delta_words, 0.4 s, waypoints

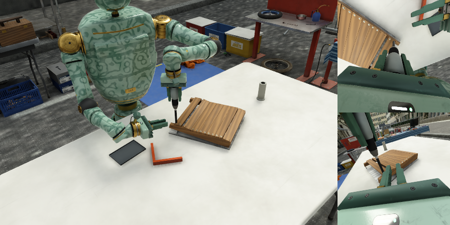R -66 751 1006, 91 11 40, 40 0 -91, 14. L -13 681 1096, 0 100 1, -99 0 11, 36. Base. Camera 893, -3 57 82, 100 6 0

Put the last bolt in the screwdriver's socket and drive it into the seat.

R right 0 tipaway 0 close 1 L down 5 away 1 tipaway 0 close 10 B500500500
